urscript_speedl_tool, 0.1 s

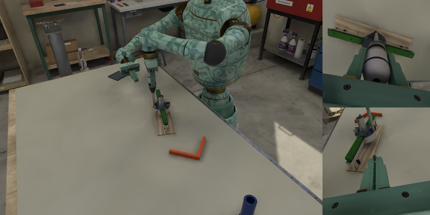R -174 658 1226, 42 35 -84, -90 0 -45, 2. L -71 566 1032, 0 100 1, -20 -1 98, 36. Base. Camera 779, -3 57 82, 100 5 0

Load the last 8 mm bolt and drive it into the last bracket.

speedl(in_tool([0.000, 0.000, 0.000, 0.00, 0.00, 0.00]), a=5) # right
rq_move(255) # right
speedl(in_tool([0.001, 0.001, -0.020, 0.00, 0.00, 0.00]), a=5) # left
rq_move(253) # left
set_base([0.000, 0.000, 0.00])
